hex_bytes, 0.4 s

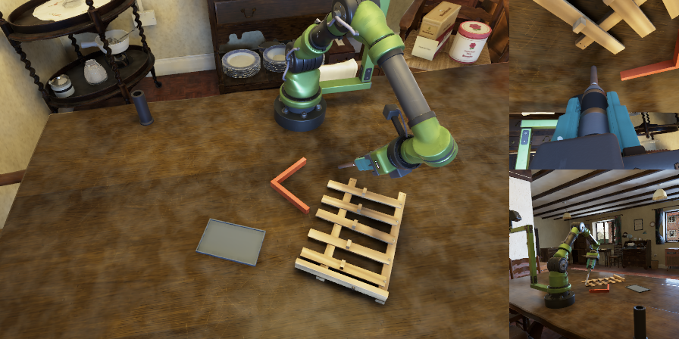R 243 608 563, -26 77 58, -88 7 -47, 29. Camera 1508, -3 74 67, 100 4 0

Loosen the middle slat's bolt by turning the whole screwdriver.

7CB80A849582769550FFF
